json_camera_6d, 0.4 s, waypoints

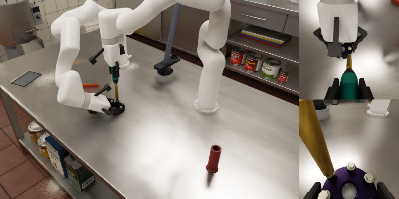R -177 35 1374, 77 20 61, 44 53 -72, 83. L -166 -135 1295, 3 80 60, -46 -52 72, 32. Camera 861, 0 -81 -59
{"right": {"position": [-0.177, 0.035, 1.374], "rotation": [0.465, -0.825, -0.321, 0.441, 0.531, -0.724], "gripper": 0.083}, "left": {"position": [-0.166, -0.135, 1.295], "rotation": [-0.889, 0.298, -0.347, -0.456, -0.525, 0.719], "gripper": 0.032}}

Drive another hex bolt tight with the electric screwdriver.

{"right": {"position": [-0.177, 0.035, 1.374], "rotation": [0.466, -0.825, -0.320, 0.441, 0.530, -0.724], "gripper": 0.079}, "left": {"position": [-0.166, -0.131, 1.297], "rotation": [-0.889, 0.297, -0.347, -0.456, -0.525, 0.719], "gripper": 0.000}}
